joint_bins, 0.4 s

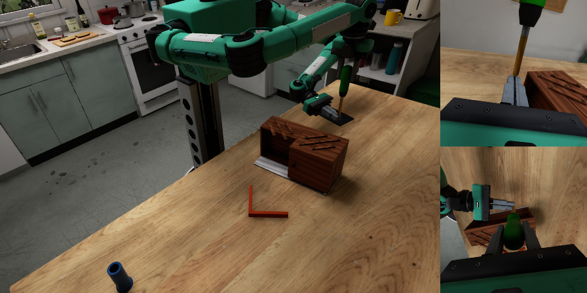R joints 95 -1 -83 73 -88 99 -24, 591 127 1115, 1 -1 -100, 99 14 1, 34. L joints 62 44 -103 123 -31 -74 103, 584 127 950, 97 -17 -14, -18 -98 0, 2. Torso joints 673. Base. Camera 1002 -740 1544, -63 47 -61, 65 75 -10

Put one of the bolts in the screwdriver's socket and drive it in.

127 128 127 127 127 127 128 1 128 128 128 128 128 128 128 0 128 128 128 128
